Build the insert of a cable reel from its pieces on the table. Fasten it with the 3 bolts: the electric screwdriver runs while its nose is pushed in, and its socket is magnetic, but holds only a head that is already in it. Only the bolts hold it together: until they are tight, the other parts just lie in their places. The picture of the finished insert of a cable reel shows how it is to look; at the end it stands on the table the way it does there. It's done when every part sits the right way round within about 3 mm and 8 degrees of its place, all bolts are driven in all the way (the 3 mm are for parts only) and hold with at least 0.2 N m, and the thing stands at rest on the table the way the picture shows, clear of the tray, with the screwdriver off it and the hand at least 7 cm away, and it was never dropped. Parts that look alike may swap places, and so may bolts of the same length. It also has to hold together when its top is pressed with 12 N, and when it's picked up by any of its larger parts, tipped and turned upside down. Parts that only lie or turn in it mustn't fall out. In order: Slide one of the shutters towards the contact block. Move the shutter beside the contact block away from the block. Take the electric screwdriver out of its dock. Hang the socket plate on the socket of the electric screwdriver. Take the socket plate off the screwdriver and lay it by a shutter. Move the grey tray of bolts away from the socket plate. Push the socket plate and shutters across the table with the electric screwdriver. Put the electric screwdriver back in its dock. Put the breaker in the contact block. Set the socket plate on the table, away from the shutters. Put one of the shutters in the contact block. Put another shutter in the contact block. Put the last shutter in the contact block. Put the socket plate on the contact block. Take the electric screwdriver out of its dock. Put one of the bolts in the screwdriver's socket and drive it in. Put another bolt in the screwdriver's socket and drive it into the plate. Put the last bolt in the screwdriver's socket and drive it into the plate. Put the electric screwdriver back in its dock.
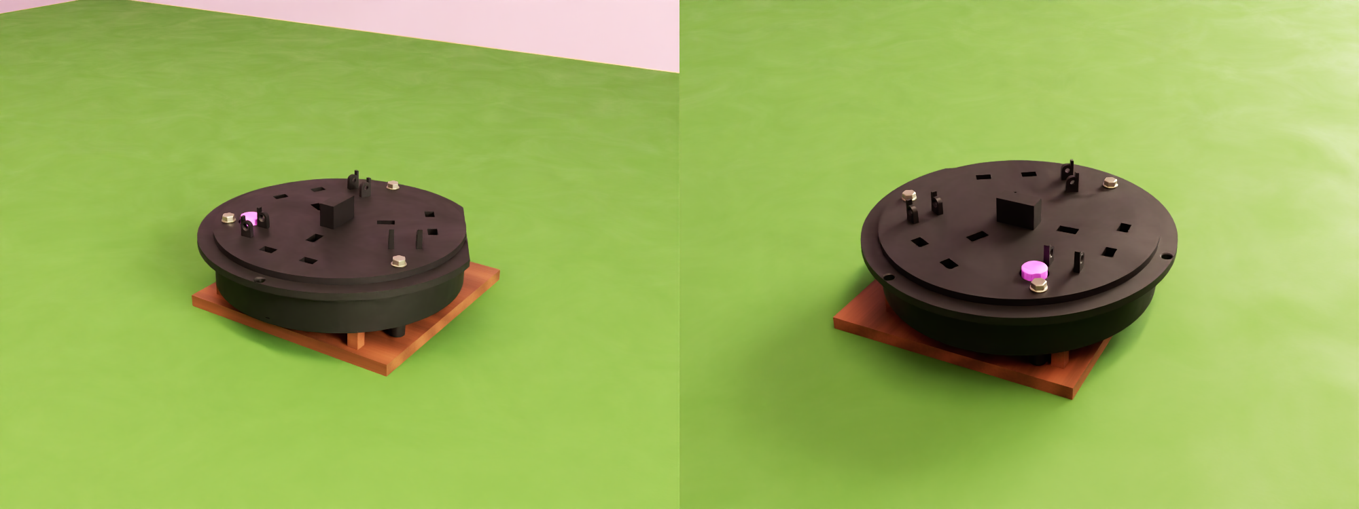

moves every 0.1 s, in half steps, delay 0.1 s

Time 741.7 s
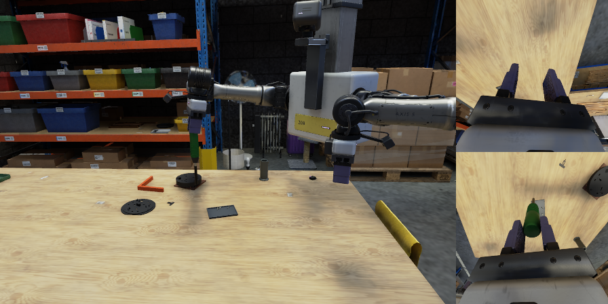C518 R463565503483599497481500598030e472537586 L564584427500600500451500413047e636539396

B525535415
B523538414
B521540413
B519542412
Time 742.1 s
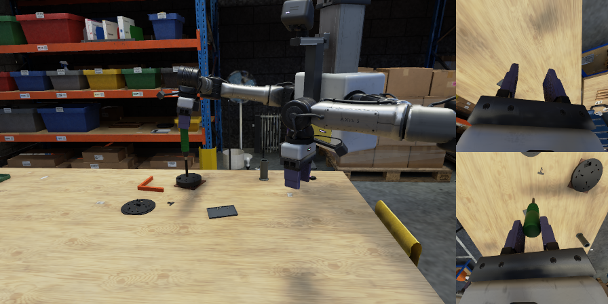C518 R455565521483599501506500600030e485537599 L533584423501600500431500428047e595539374

B517544412
B514545411
B510546412
B507546412
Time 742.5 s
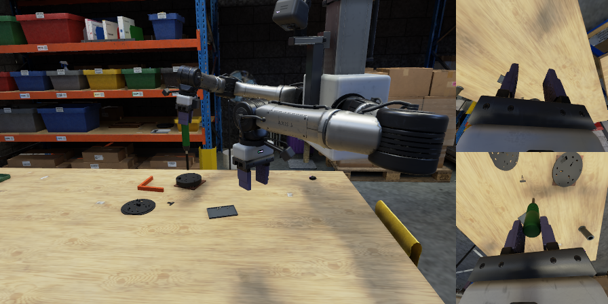C518 R455565540484599505532500595030e506537607 L506584424500600500415500448047e554539361

B505545413
B501543415
B498542417
B496540419
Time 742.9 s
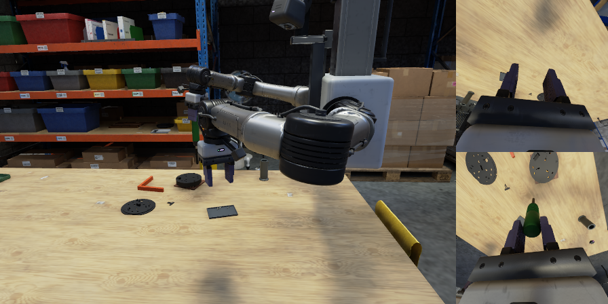C518 R466565556486599509555500583030e533537608 L485584432500600500404500471047e517539358

B494537421
B492535423
B491532425
B490529428
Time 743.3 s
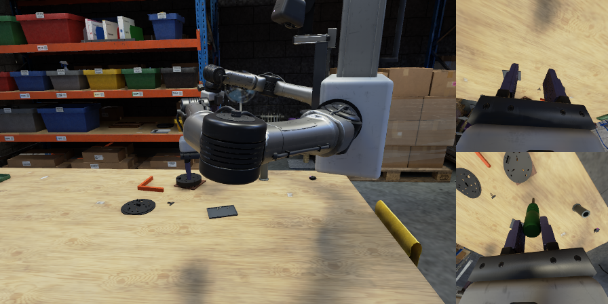C518 R484565569488599513573500568030e560537604 L473584443500600500400500495047e488539365

B489526432
B489523436
B489521439
B489518443
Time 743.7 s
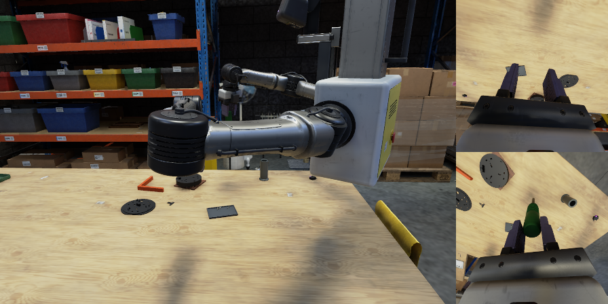C518 R504565578491599515585500553030e585537597 L469584456500600500401500514047e468539376

B490515447
B491513452
B492511457
B492509461
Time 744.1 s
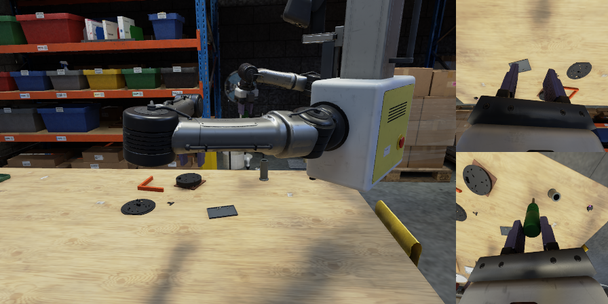C518 R522565583493599516592500539030e605537590 L468584468500600500404500529047e456539389

B493507466
B495506471
B496505477
B496503482
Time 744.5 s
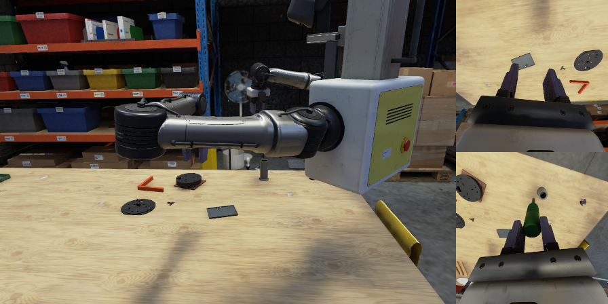C518 R534565585495599516595500530030e616537585 L470584476500600500408500538047e450539398

B497502487
B499502492
hold
hold
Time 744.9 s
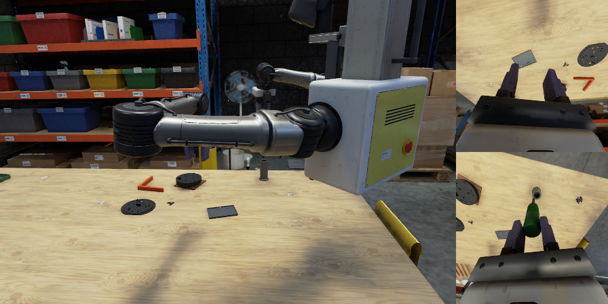C518 R538565586496599516596500527030e620537583 L471584479500600500409500542047e449539400

hold
hold
hold
hold
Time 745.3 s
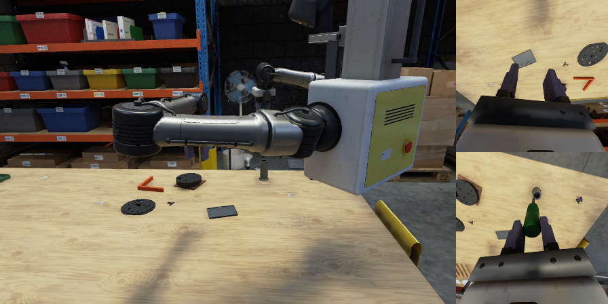C518 R538565586496599516596500527030e620537583 L471584479500600500409500542047e449539400

hold
hold
hold
hold
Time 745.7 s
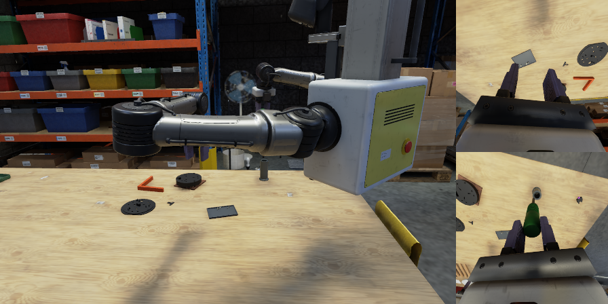C518 R538565586496599516596500527030e620537583 L470584479500600500409500542047e449539400

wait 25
R503502503
R509506506
R512510507
R514514508
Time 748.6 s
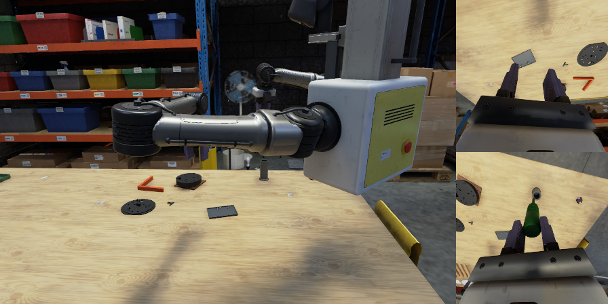C518 R539566586496599516596500527030e621538584 L470584479500600500409500542047e449539400

R511516507
R507514506
R503510503
R502506501
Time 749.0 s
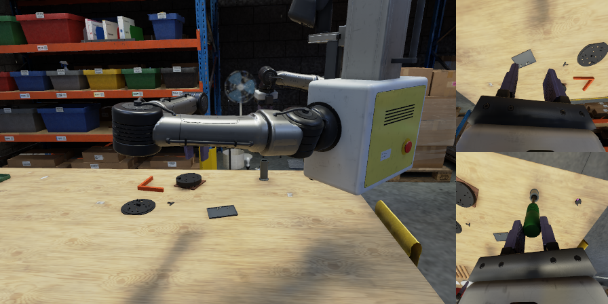C518 R541570588496599516596500527030e623540584 L470584479500600500409500542047e449539400

R500502500
hold
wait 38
R500500500
R500504500
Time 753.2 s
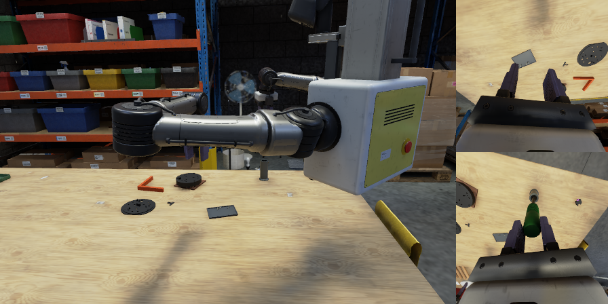C518 R541571588496599516596500527030e623541584 L470584479500600500409500542047e449539400

R500510500
R500518500
R501528498
R501538498
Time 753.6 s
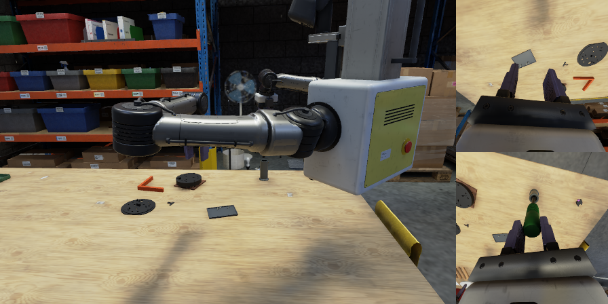C518 R541574587496599517596500527030e624543585 L470584479500600500409500542047e449539400

R501546498
R500554500
R500558500
R500556500
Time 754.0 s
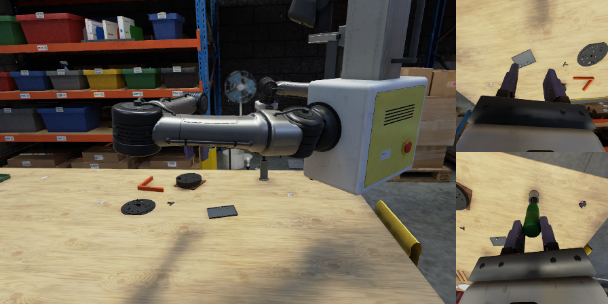C518 R541585587496599516596500527030e625549585 L470584479500600500409500542047e449539400

R498550499
R500540500
R500532500
R500522500
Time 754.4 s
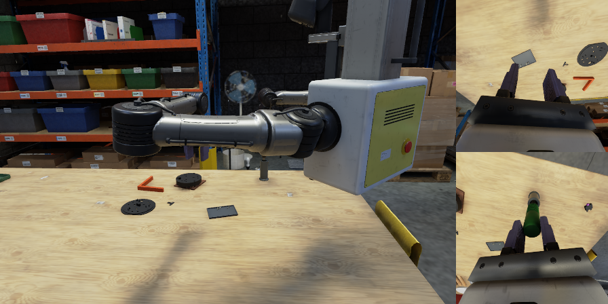C518 R541595587496599516596500527030e625553585 L470584479500600500409500542047e449539400

R500518500
R500514500
R501510502
R502506501
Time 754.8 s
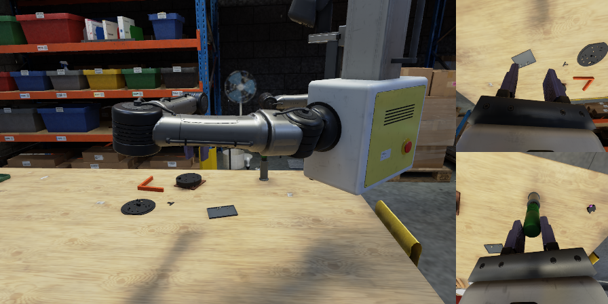C518 R541599587496598517596500527030e625555585 L470584479500600500409500542047e449539400

R500504500
hold
hold
hold
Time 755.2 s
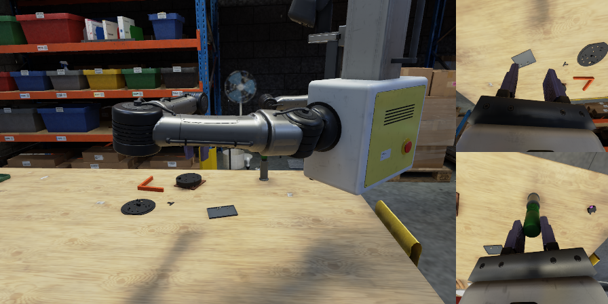C518 R542600587496598517596500527030e625556585 L470584479500600500409500542047e449539400

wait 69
R500500500500500500518
hold
hold
hold
hold
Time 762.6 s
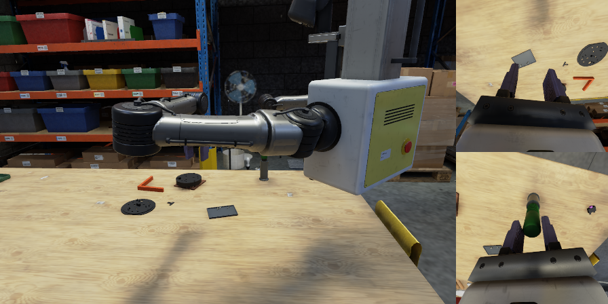C518 R542600587496598517596499527043e625555585 L470584479500600500409500542047e449539400

hold
hold
R500494500
R500484500
R504472499500496500500
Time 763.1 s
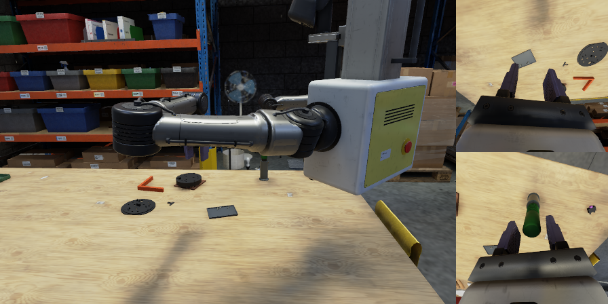C518 R542599587496598517596499527048e625555585 L470584479500600500409500542047e449539400

R511462497500488500490
R524456496498476499500
R537454493498462499500 L500500500
R550460493498448499500
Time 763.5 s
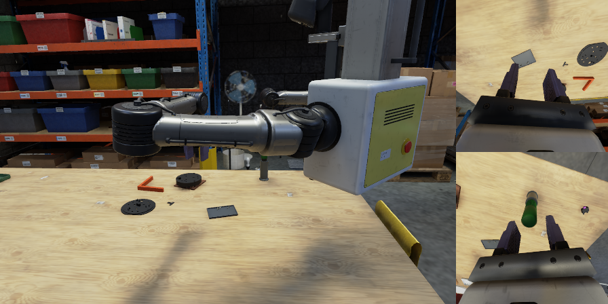C518 R545591587494599516592500539044e631551585 L470584479500600500409500542047e449539400

R560470493497438497500
R569480491497432497500e577486498
R575486491497428497500
R577492490497426497500
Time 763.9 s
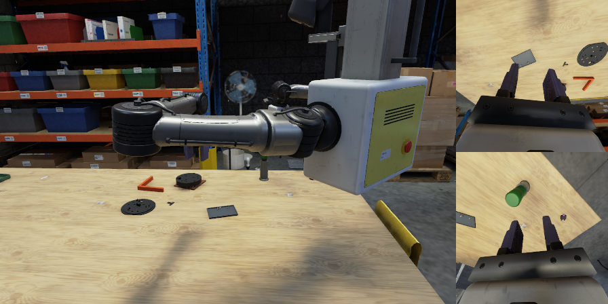C518 R558584585489599510565500576038e647548585 L470584479500600500409500542047e449538400

R575498489499428496500
R575500491499428496500
R575502491499428496500
R574502493499428496500
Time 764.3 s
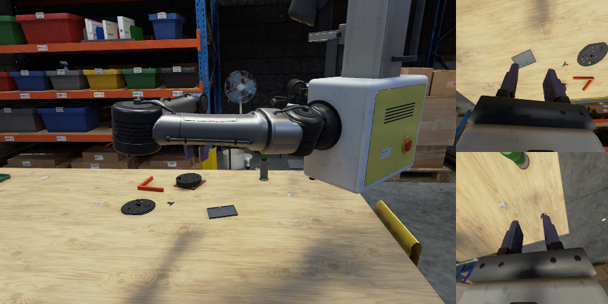C518 R575584583488599503516499599038e663549581 L470584479500600500409500542047e449538400

R572504494499428496500
R564518494499426496500
R553532494501426496500
R541548494501428496500
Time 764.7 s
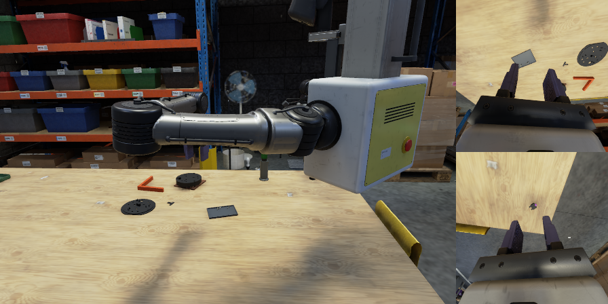C518 R589587581491600497463500593038e675551576 L470584479500600500409500542047e449538400

R530562496501428496500
R524572496503428497500
R521576497502428499500
R521576499502428499500e510516494
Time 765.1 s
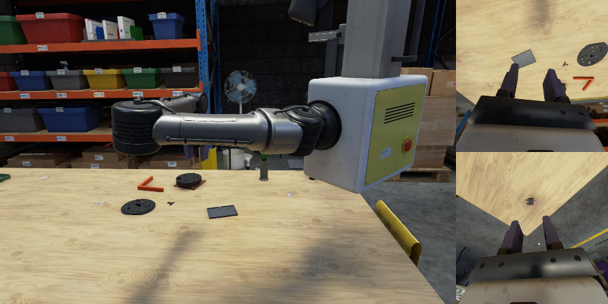C518 R595600580496600495421500561038e679556574 L470584479500600500409500542047e449538400

R520576501504426499500
R518574503504426499500
R518574501504428499500
R518576501504428499500
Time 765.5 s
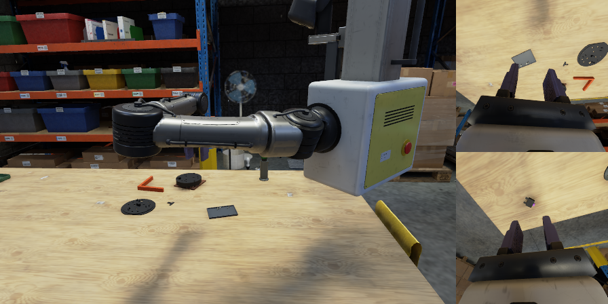C518 R599616580499600496401500512038e680560573 L470584479500600500409500542047e449539400

R521574499504428501500
R521574497504430501500
R518572496504436501500
R513564497502448501500e498512499
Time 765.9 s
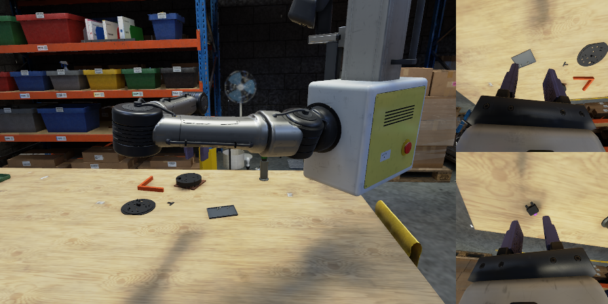C518 R604633580501600499408500461038e682564572 L470584479500600500409500542047e449539400

R509552496502460501500
R506536500502476501500
R504524499500490500500
R500512500
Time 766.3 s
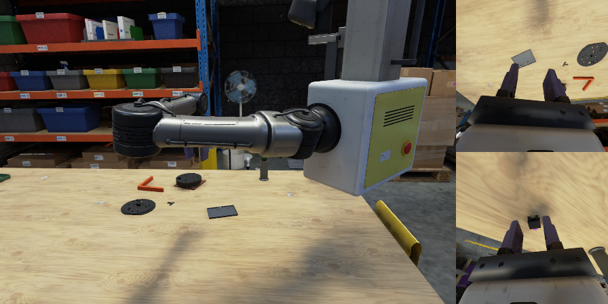C518 R606643579500600500421500439038e681566572 L470584479500600500409500542047e449539400

hold
hold
hold
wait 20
R500504500
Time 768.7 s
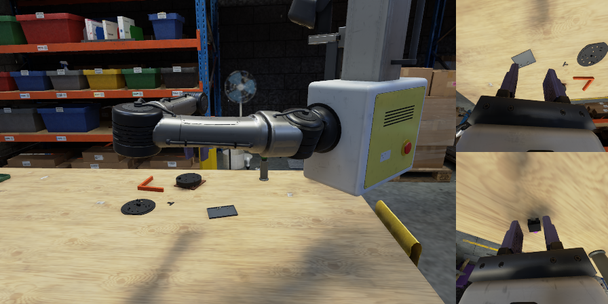C518 R606644579500600500421500439038e681566572 L470584479500600500409500542047e449539400

R498510499
R496516499
R496522499
R498524501
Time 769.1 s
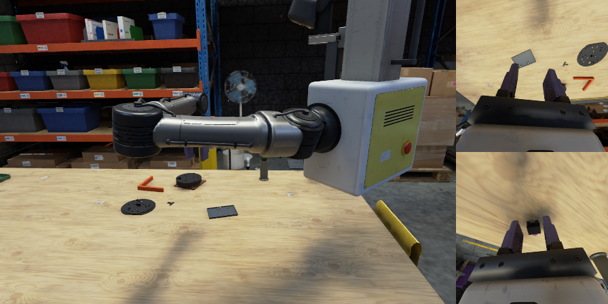C518 R605647579500600500421500439038e679568572 L470584479500600500409500542047e449539400

R498526501
R498520501
R498512499
hold
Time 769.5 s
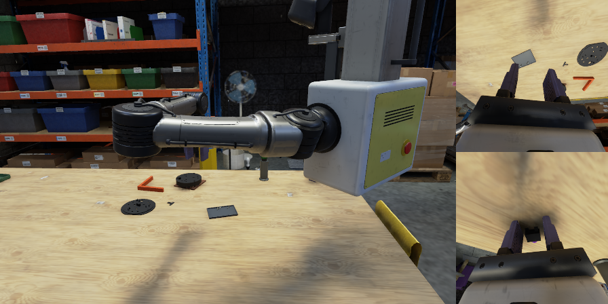C518 R604651580500600499421500439038e678570573 L470584479500600500409500542047e449539400

hold
R500500500500500500462
hold
hold
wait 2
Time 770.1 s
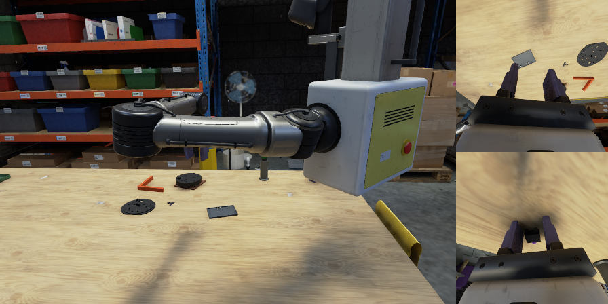C518 R604651579500600500421500439029e678570573 L470584479500600500409500542047e449539400

hold
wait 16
L499500502500500500489
R499494502 L506502510502504499500
R499486502 L515504523503508497500
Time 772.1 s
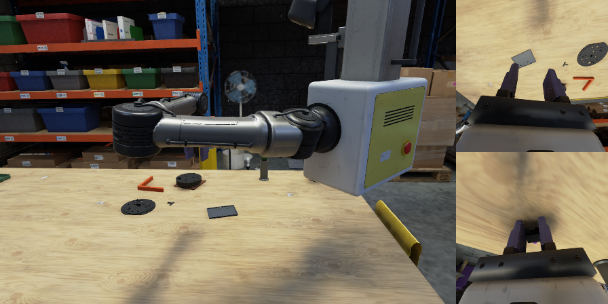C518 R604651579500600500421500439025e678570573 L470584479500600500409500542047e449539401

R490476499503496503500 L524506542505516495500
R478468496508490508500 L533510561508522494500
R455462490513482514500 L545514578510528492500e489486578
R436460483516476519500 L553518589513532491500
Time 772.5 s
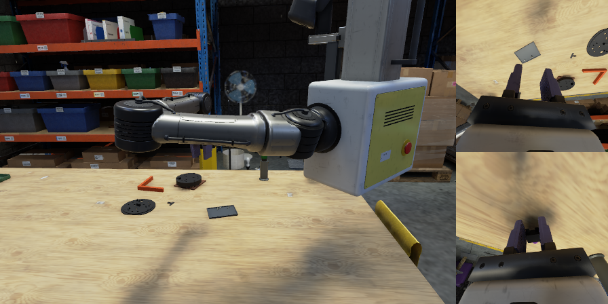C518 R601646579496600503424499435025e678568573 L476586489504600504415502553036e447537413

R417460476520468524500 L556518594513536489500
R406460471525464531500 L558518592513536489500
R397460466526460536500 L560518593513536489500e503504596
R396460464523460537500 L560518593511534489500
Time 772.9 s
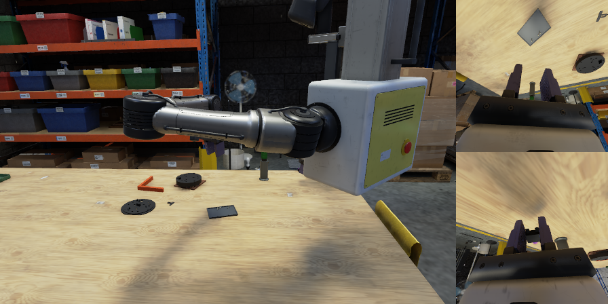C518 R583637574475595516442498419025e671569575 L489590509514598511432502573036e446538434

R396460464519460536500 L558518594510534486500
R398460464517460538500 L558520594510536486500
R398458464514460541500 L558516592510536486500e525522592
R400460463509460542500 L557516588508534486500
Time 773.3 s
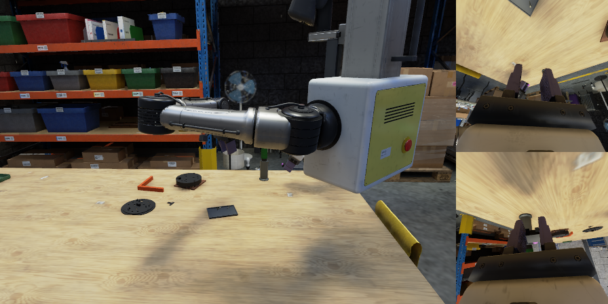C518 R561628566446582517469499405025e663573578 L501593529526596512453502589036e451542454

R399460460507460543500e456516509 L552516584508532486500
R401458461505460543500 L549518579508530486500
R402462463503462542500 L544526566505524489500
R408464465500466537500 L539532548504518493500
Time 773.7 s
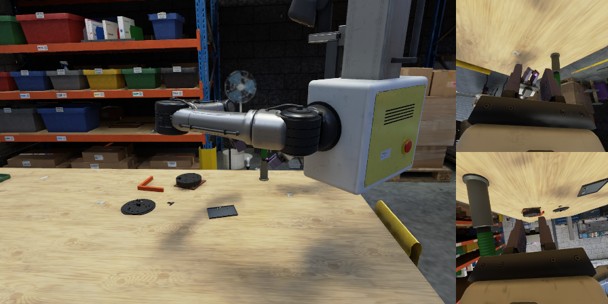C518 R540620558421561501498499400025e652576580 L513597546538592509475501597036e458549471

R423474471498472531500 L528532528503510497500e520518532
R440484478498480522500 L519528513502504499500
R460494487501488513500 L511522505
R477500494500494506500 L508518500
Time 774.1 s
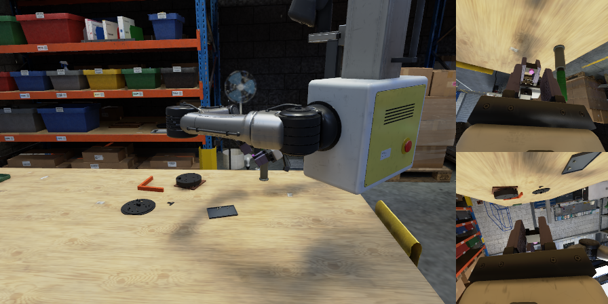C518 R524615552411544485517500401025e642578581 L518604551541591508482500598036e461552476

R490502497
R496502499
hold
hold
